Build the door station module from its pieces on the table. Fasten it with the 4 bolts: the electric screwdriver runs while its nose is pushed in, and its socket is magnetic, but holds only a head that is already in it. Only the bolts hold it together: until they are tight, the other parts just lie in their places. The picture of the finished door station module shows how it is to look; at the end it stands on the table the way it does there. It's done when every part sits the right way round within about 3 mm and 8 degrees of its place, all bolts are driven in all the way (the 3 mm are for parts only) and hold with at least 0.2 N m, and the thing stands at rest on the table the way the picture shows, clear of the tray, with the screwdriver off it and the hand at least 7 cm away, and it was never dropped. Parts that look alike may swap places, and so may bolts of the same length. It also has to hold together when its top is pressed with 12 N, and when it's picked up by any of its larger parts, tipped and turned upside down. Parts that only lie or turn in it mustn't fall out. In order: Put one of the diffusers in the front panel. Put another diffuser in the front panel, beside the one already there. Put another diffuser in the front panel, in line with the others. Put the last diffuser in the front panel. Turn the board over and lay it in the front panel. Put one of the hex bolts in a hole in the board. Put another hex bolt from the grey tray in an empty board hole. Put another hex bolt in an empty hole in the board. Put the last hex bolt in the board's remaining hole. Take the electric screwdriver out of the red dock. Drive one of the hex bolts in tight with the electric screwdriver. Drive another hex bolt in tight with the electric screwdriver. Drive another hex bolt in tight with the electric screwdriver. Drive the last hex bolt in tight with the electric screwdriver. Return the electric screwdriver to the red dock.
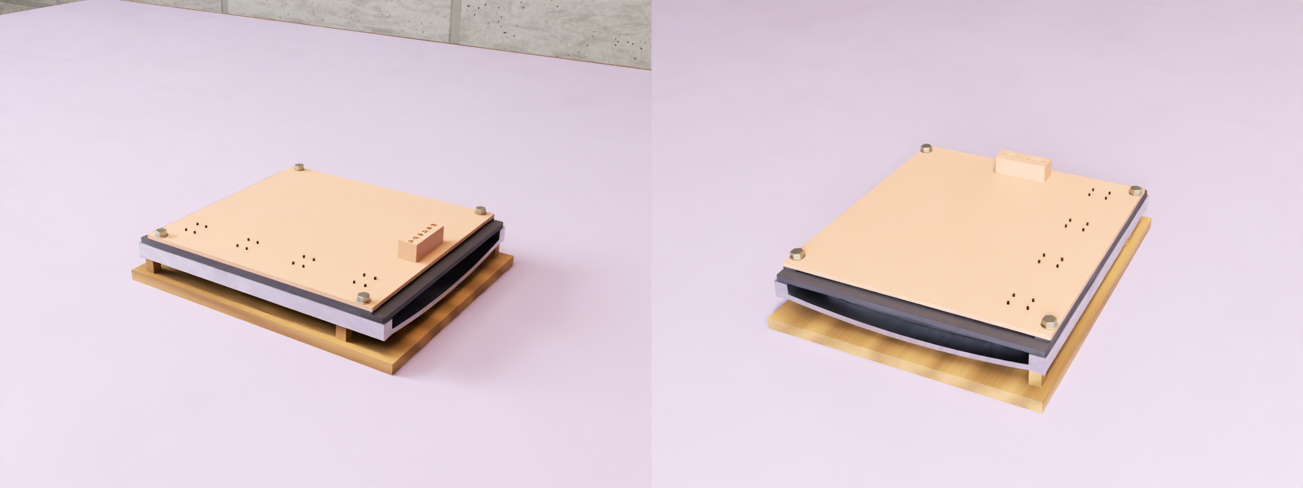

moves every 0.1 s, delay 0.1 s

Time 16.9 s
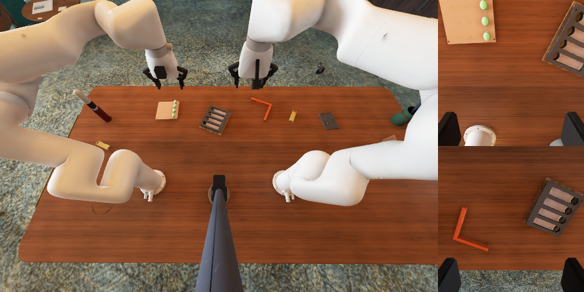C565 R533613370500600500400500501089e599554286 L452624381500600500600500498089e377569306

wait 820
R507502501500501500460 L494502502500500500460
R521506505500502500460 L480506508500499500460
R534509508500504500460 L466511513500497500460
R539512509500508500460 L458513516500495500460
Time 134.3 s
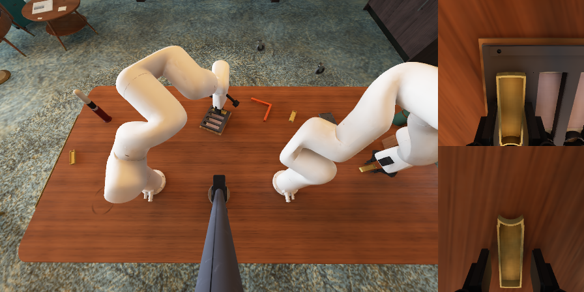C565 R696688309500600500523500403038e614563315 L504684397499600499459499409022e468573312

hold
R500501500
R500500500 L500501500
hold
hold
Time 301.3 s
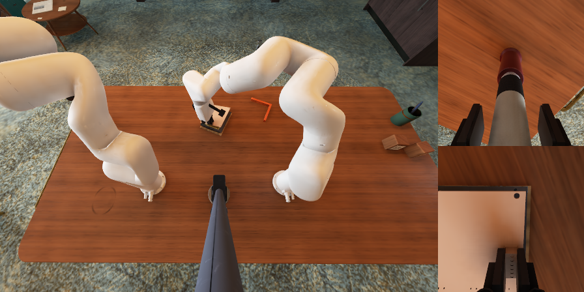C565 R492678372522597491460501408009e551567318 L336648389500600500414500448051e416559323

R499503500500500501500
R500504500502500505500
R502507499504500509500
R503507499505500512500
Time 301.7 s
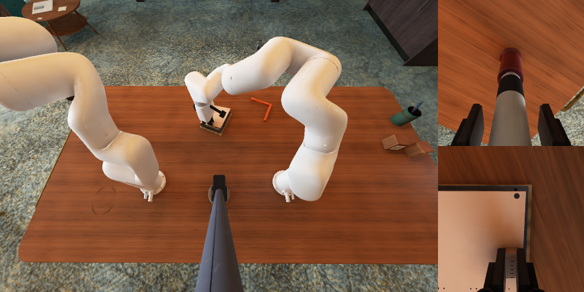C565 R492679372517598493460501409009e552566317 L336648389500600501414500448051e416559323

R504505498506499514500
R504502498505500511500
R503500499
R502501499
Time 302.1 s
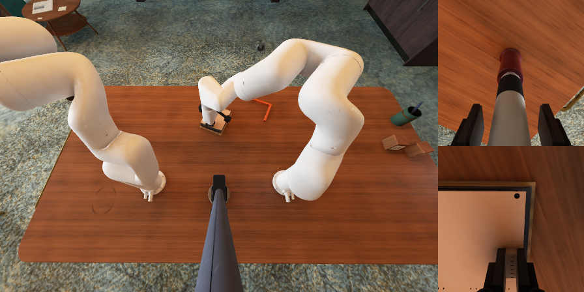C565 R494681371500600501460501409009e559561313 L336648389500600500414500448051e416559323

R501502500 L500500500
R501503500
R501503500
R501503500
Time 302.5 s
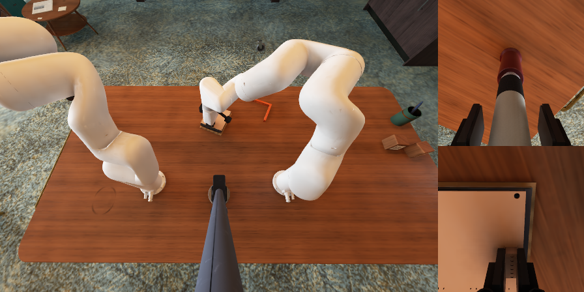C565 R494682371500600501460501408009e559561313 L336648389500600500414500448051e416559323

R501503500
R501503500
R501503500
R501503500
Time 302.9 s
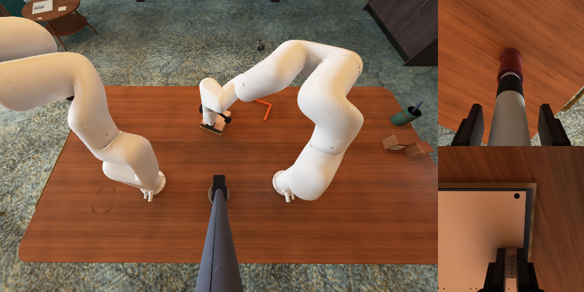C565 R494683371500600501460501408009e559562314 L335648389500600500414500448051e416559323

R501502500
R501503500
R501503500
R501503500
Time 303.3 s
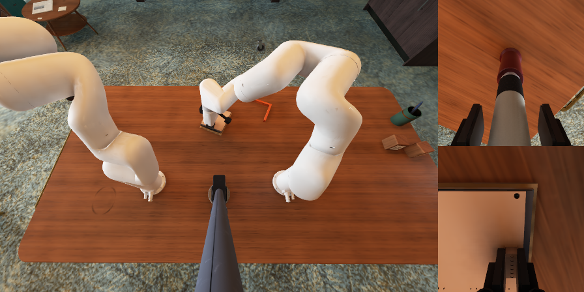C565 R494684371500600501460501408009e558562314 L335648389500600500414500448051e416559323

hold
hold
hold
hold
hold
hold
hold
hold
hold
hold
hold
R501502500
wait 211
R501502499500500500514
R501502499500500500512
hold
hold
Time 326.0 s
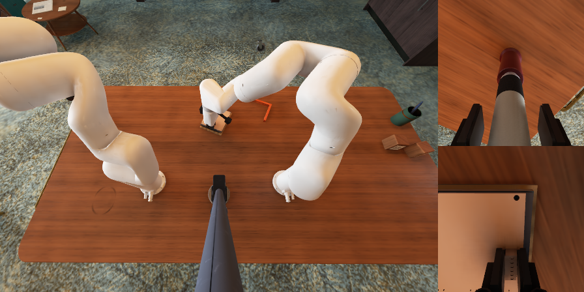C565 R494684371500600501460501409015e558562314 L335648389500600500414500448051e416559323

hold
hold
R499497500
R499489501
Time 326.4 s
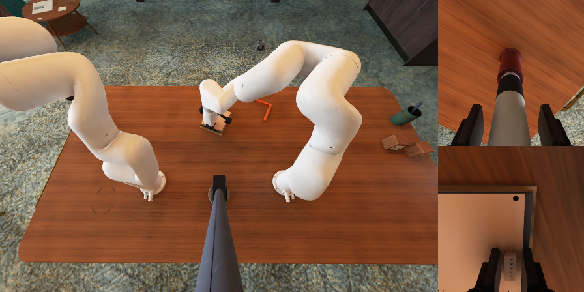C565 R494684371500600501460501409021e558562314 L335648389500600500414500448051e416559323

R501479502500500500495
R509470505
R521470508499501499500
R534474514497501498500
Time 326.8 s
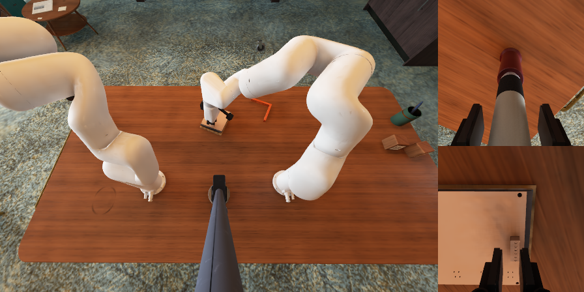C565 R497675372500600501459501409017e562560311 L335648389500600501414500448051e416559323

R544482517496502496500
R548489520495503495500
R548493519494503494500
R550496520493504493500
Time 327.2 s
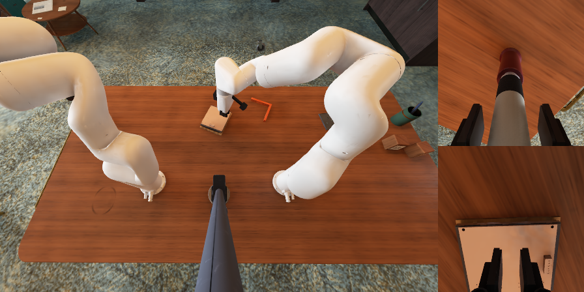C565 R515668380506600495456498410017e570557309 L335648389500600500414500448051e416559323

R550498520492504493500
R549500520492504492500
R551500519492504492500
R549501517493504492500
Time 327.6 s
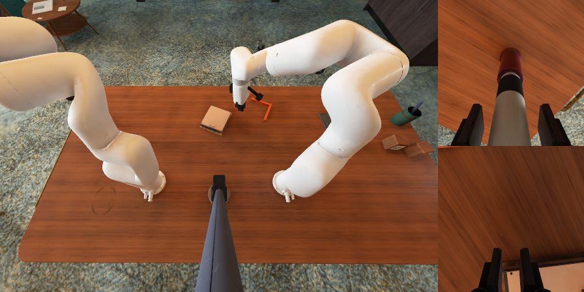C565 R537667388515597483451493413017e571558313 L335648389500600500414500448051e416559323

R550502516493504491500
R551503515493503491500
R551502513493503492500e495508516
R553502511493504492500
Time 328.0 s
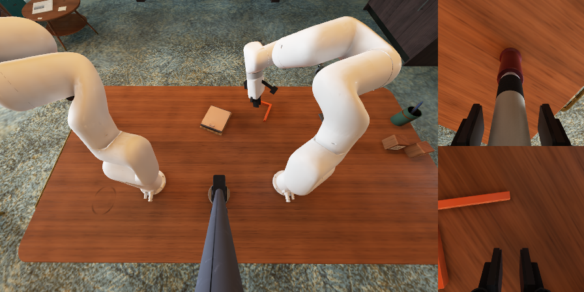C565 R559667394526593472445490417017e570560320 L335648389500600501414500448051e416559323

R552502509494504491500
R554502507494504491500
R552502504494503491500
R552502502494503491500
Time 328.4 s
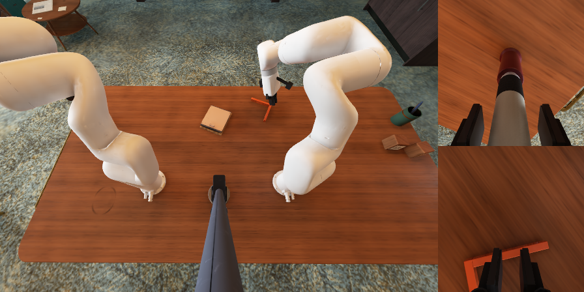C565 R582668397534586462439489421017e570564327 L335648389500600500414500448051e416559323

R551502500494503491500
R553502498494503491500
R552501496494503491500
R551501494494503491500
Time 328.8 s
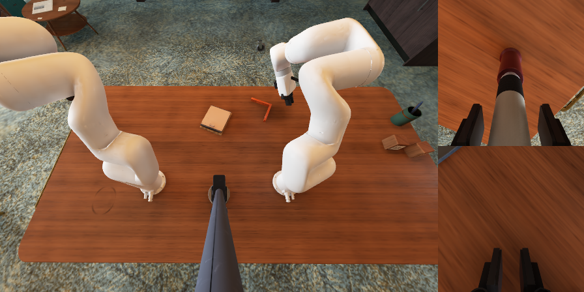C565 R605669397543577452434490425017e571568333 L335648389500600500414500448051e416559323

R552501493494503491500
R554501491494503490500
R553502489494502490500
R552502489495502490500
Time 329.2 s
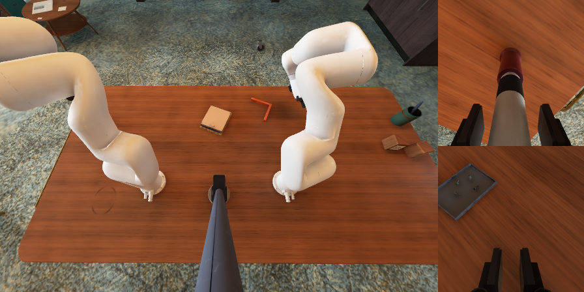C565 R627669393550565443430493429017e573572340 L335648389500600500414500448051e416559323

R552503489495502490500
R552506489495502491500
R550509490496501492500
R551512490496501493500
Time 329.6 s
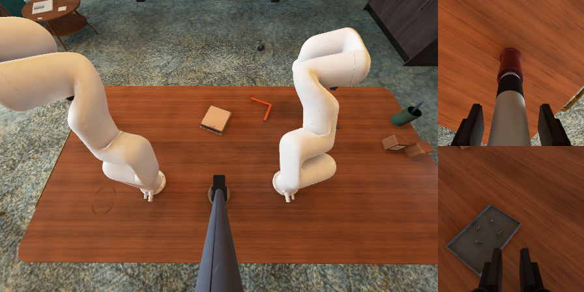C565 R650671388556554437427497432017e576578346 L335648389500600500414500448051e416559323

R549516491497501495500
R540524492498500497500
R529528494
R514528497
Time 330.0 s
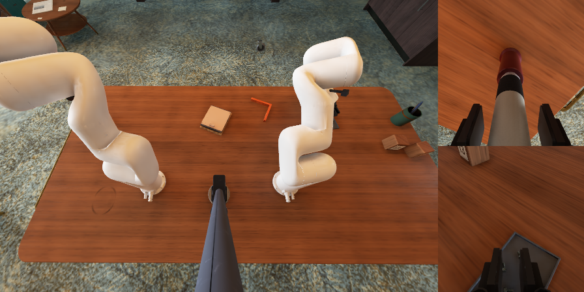C565 R669679384558547434425499433017e581587354 L335648389500600500414500448051e416559323

R503521500
R499511501
hold
hold
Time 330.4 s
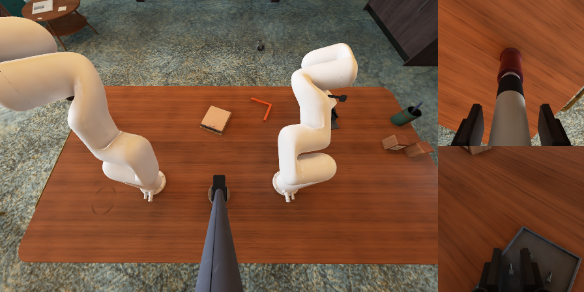C565 R671687384559547434426499433017e583592357 L336648389500600500414500448051e416559323

hold
L500500500
hold
R500500500
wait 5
R500500500500500499500
hold
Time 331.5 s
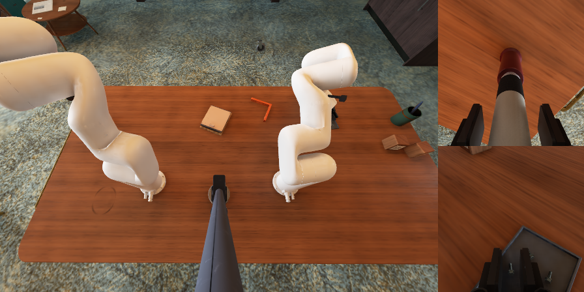C565 R671687384559547434426499433017e583592357 L336648389500600500414500448051e416559323

hold
hold
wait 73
R500501500500497500495
R500502499500491500500
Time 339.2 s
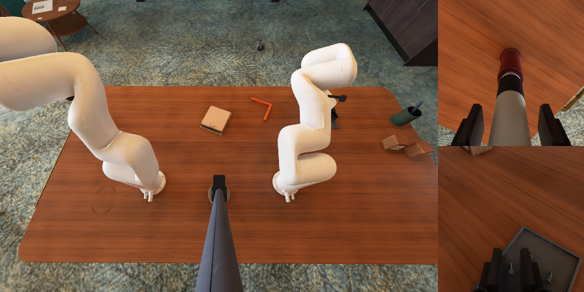C565 R671687384559547434426500433017e583592357 L336648389500600500414500448051e416559323

R500504499500489500500
R500504499500494500506
R500504500
R500503501
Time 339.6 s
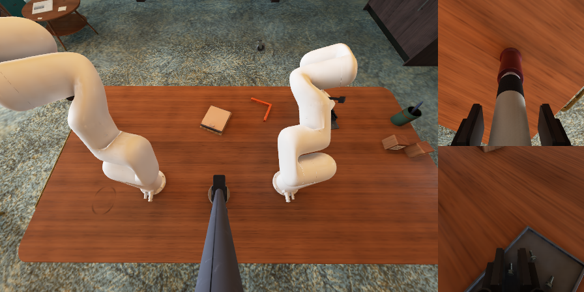C565 R671688383566547441434500425012e580590355 L336648389500600501414500448051e416559323

R500504500
R500503499
R500500500
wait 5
R500500500500500500494
R500500500500500500494
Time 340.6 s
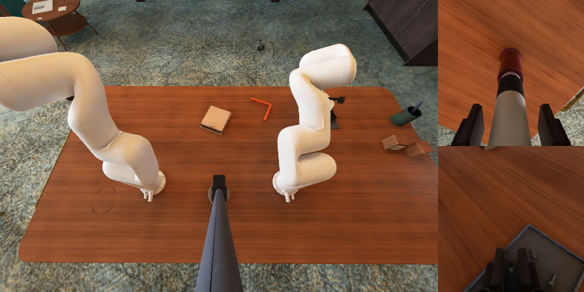C565 R671689383566547441434500425012e580590356 L336648389500600500414500448051e416559323

R500500500500500500494
hold
R500500500500500500494
hold
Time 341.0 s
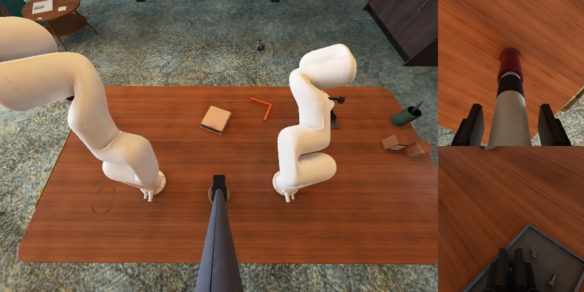C565 R671689383566547441434500425006e580590356 L336648389500600500414500448051e416559323

hold
hold
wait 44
R500499500
R500492500
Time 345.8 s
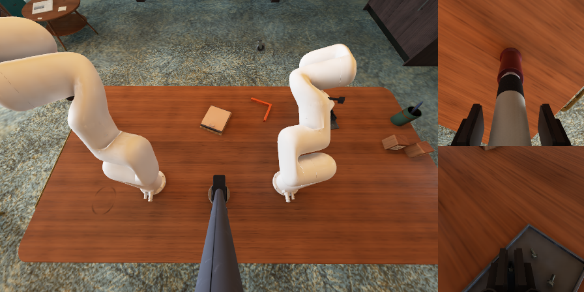C565 R671689383566547441434500425005e580590356 L336648389500600500414500448051e416559323

R499483500
R495471501500500501500
R486465502500499503500
R473465507500498505500
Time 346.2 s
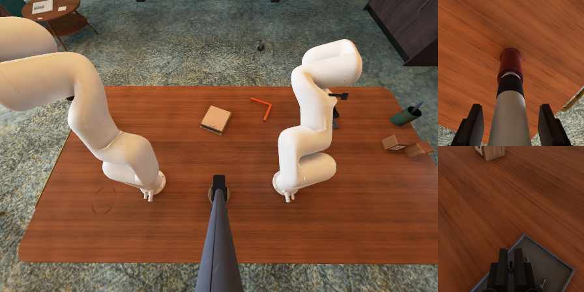C565 R669680384566548442434499425005e579586353 L336648389500600501414500448051e416559323

R460471509499497508500
R451481510499496512500
R448487511500495514500 L500500500
R448493511500494516500
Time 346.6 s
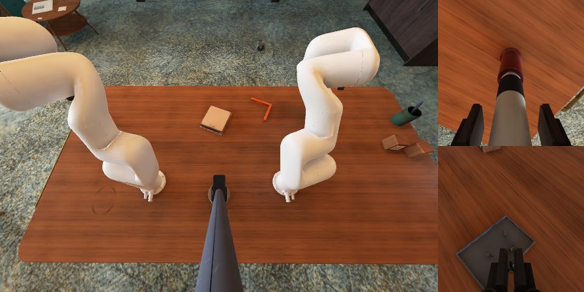C565 R652669388562557446440490421005e576574342 L336648389500600501414500448051e416559323

R446497511500493517500
R445499511501492517500
R445499511501491517500
R446499510502491516500
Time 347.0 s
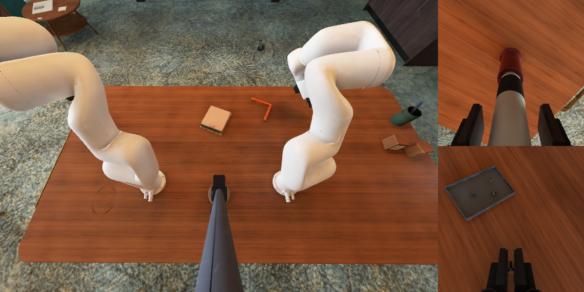C565 R629667393552571453453478414005e575567334 L336648389500600501414500448051e416559323

R445499508502491516500
R444500507502490516500
R444500506503489516500
R446500505504490515500
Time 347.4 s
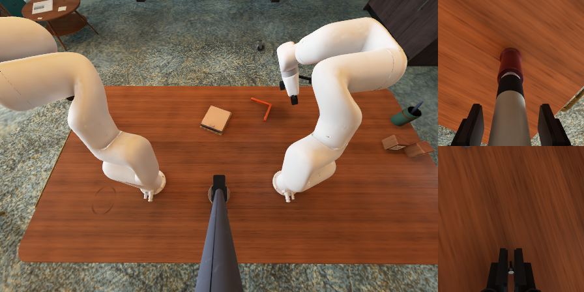C565 R605667396541583463472472408005e575563327 L336648389500600500414500448051e416559323

R445499504504489515500
R444499502504489515500
R445499500505489514500
R446500499505488513500
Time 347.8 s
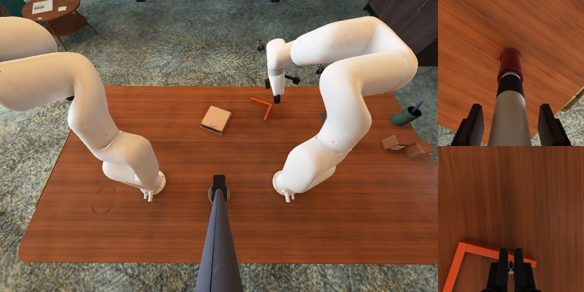C565 R581667398527593474494475403005e575560321 L336648389500600500414500448051e416559323

R444499498506487513500
R446499496506488513500
R446499495507488513500
R446501494507488512500
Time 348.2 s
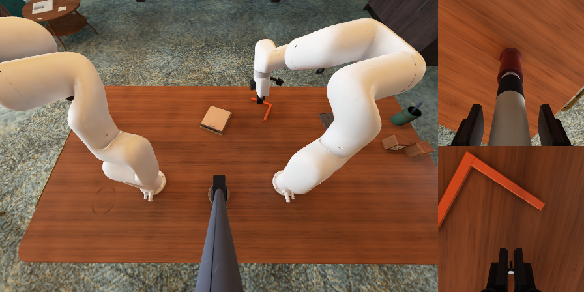C565 R557666397513598486516484403005e576557315 L336648389500600500414500448051e416559323

R445503494507489511500
R446507495506490509500
R448513496505492507500
R458522496504495504500
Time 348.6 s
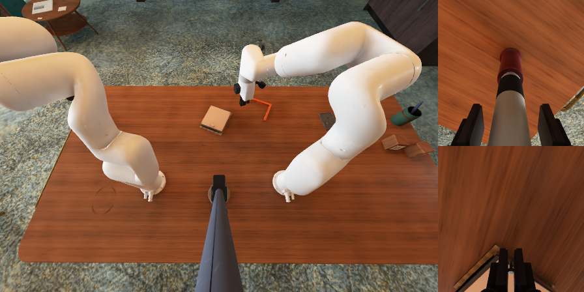C565 R534668395500600496533497406005e574557312 L336648389500600500414500448051e416559323

R469527498
R483527498501499501500
R495521501501500501500
R501512501
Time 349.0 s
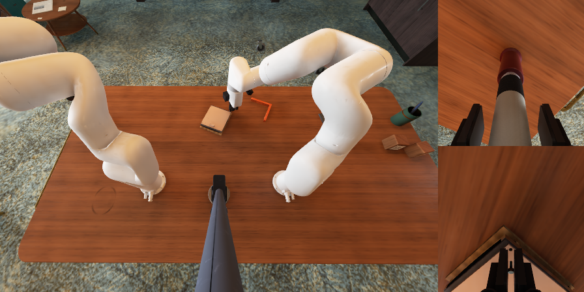C565 R522678394498600499536500407005e568560317 L336648389500600500414500448051e416559323

hold
hold
hold
hold
R500500500
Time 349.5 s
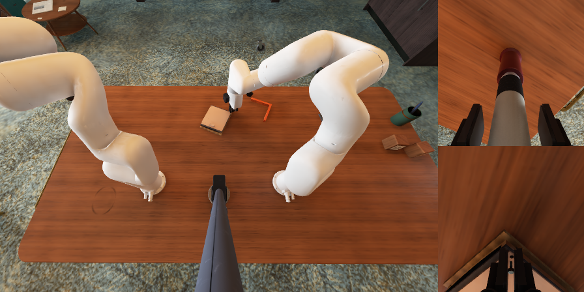C565 R523680394497600500536501407005e567560318 L335648389500600500414500448051e416559323

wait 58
R500501500
R500502500
R500503500
R500503500
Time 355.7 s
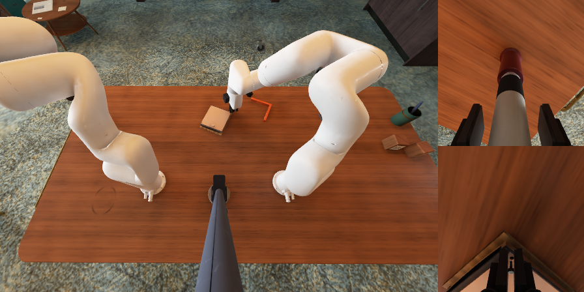C565 R522681394497600500536501407005e567561319 L336648389500600500414500448051e416559323

R500503499
R500503499
R500503500
R500503500
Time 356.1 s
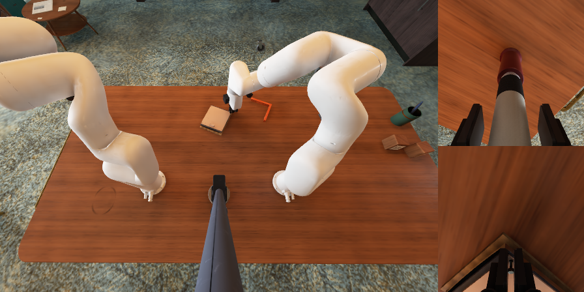C565 R522682394497600500536501407005e567561319 L336648389500600500414500448051e416559323

R500503500
R500503500
R500503499
R499503500
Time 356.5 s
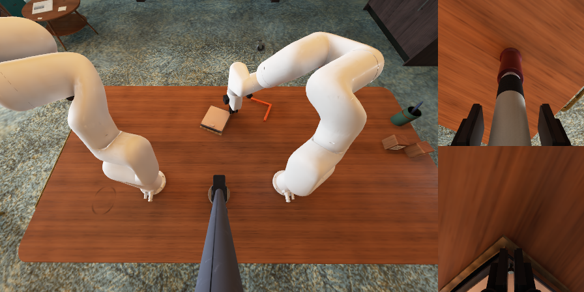C565 R523683394497600500536501407005e566561320 L336648389500600500414500448051e416559323

R499503500
hold
hold
hold
hold
R499502500
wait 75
R500501499
hold
hold
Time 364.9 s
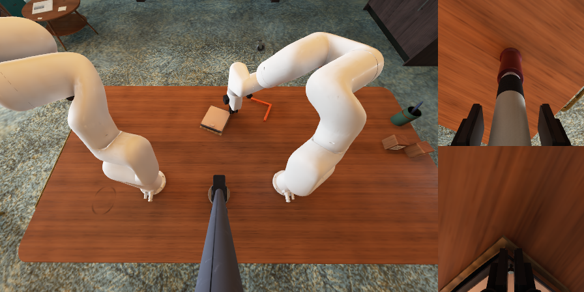C565 R522683394497600500536501407005e566561320 L336648389500600500414500448051e416559323

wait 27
R500501499500500500514
R500501499500500500509
hold
R500500500
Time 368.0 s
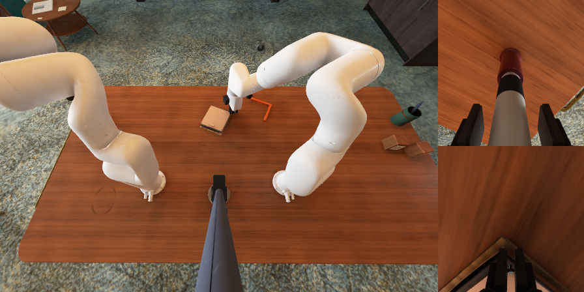C565 R522684394497600500536501407011e566561320 L336648389500600500414500448051e416559323

R500498502
R500491502
R501483502
R506472502500501500500
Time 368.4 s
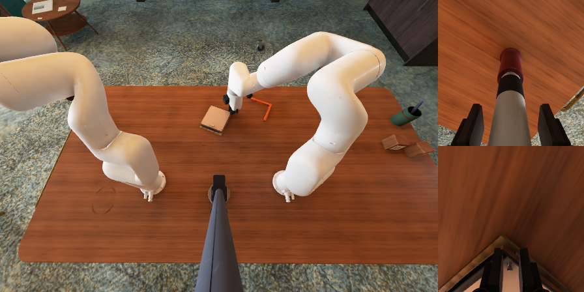C565 R523682394497600500536501407015e567561319 L336648389500600500414500448051e416559323

R514467502498503500504
R529470504496506499500
R542479504493509497500
R549486505491513496496
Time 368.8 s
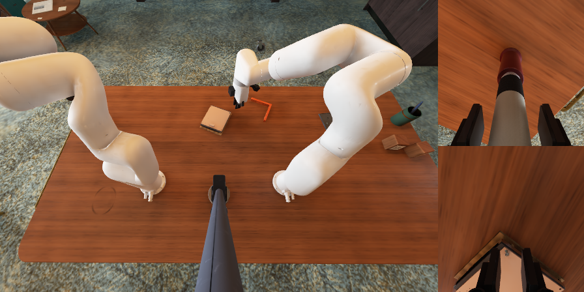C565 R532669395498600496530497405019e572557313 L336648389500600501414500448051e416559323

R550491506490516496500
R553497506488518494500
R554500505487519492500
R553501505488519491500
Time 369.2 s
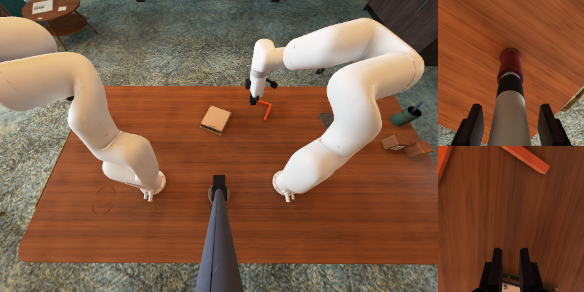C565 R553666397502598481506481402016e576557315 L336648389500600500414500448051e416559323

R554502505489520491500
R552503502489519490500
R552502500489518489500
R553502499489517488500
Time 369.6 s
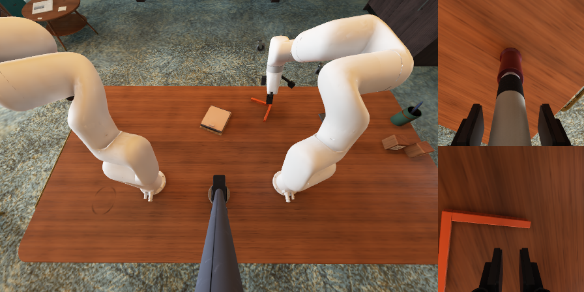C565 R576667398508593464475467409016e576561323 L336648389500600500414500448051e416559323

R553502498489517488500
R551503496489517487500
R553502495490517486500
R551502493491515485500
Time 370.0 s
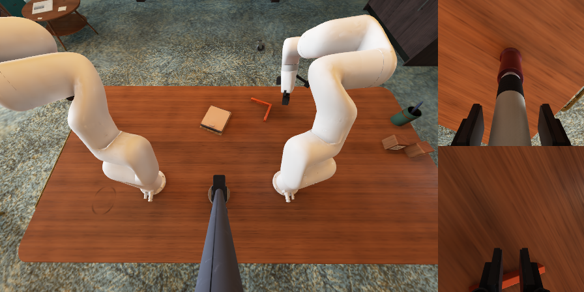C565 R599668396512584447446461425016e577567334 L336648389500600500414500448051e416559323

R551502492491515484500
R551503489490514484500
R551502488491514484500
R549502487491513483500
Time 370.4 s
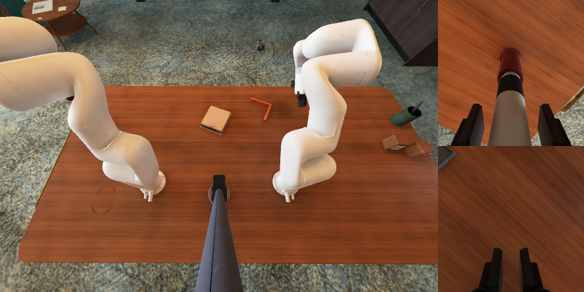C565 R621668392517572433423467445016e579575343 L336648389500600500414500448051e416559323

R549502486491512482500
R549505485492511482500
R550507484492511482500
R549510485493509484500
